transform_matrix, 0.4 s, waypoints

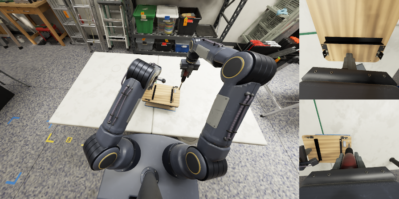R 584 -196 280, 1 0 -100, -1 -100 0, 34. L 567 63 119, 4 20 -98, -98 18 0, 0. Base. Camera 43 6 798, 52 5 -85, 10 -100 0
right matrix: 1.000 -0.009 0.009 0.584 -0.009 -1.000 0.002 -0.196 0.009 -0.002 -1.000 0.280; gripper: 0.034
left matrix: -0.175 -0.984 0.041 0.567 -0.963 0.180 0.201 0.063 -0.205 -0.004 -0.979 0.119; gripper: 0.000
base: 0.000 0.000 0.000

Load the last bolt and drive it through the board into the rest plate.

right matrix: 1.000 -0.007 0.017 0.584 -0.007 -1.000 0.014 -0.196 0.016 -0.014 -1.000 0.281; gripper: 0.000
left matrix: -0.176 -0.984 0.037 0.568 -0.964 0.180 0.195 0.063 -0.198 -0.002 -0.980 0.118
